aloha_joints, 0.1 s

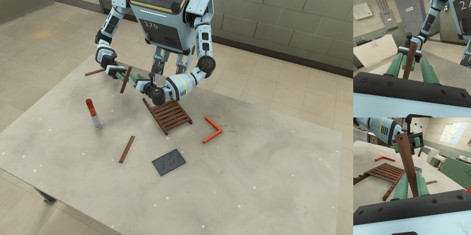R joints 46 31 -42 106 100 -22 89, 501 -8 167, 42 91 0, 78 -36 51, 20. L joints 85 31 -70 68 -23 82 -126, 502 70 224, -42 -91 -1, -78 37 -50, 44. Torso joints 429. Base. Camera 1354 733 1118, -58 -28 -76, -44 90 0
[1.490, 0.549, -1.230, 1.184, -0.404, 1.424, -2.198, 0.40, 0.800, 0.533, -0.740, 1.852, 1.754, -0.383, 1.546, 0.18, 0.429, 0.000, 0.000, 0.000]

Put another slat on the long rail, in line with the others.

[1.489, 0.554, -1.229, 1.195, -0.404, 1.422, -2.198, 0.40, 0.802, 0.537, -0.745, 1.859, 1.746, -0.379, 1.554, 0.00, 0.429, 0.003, -0.001, 0.000]
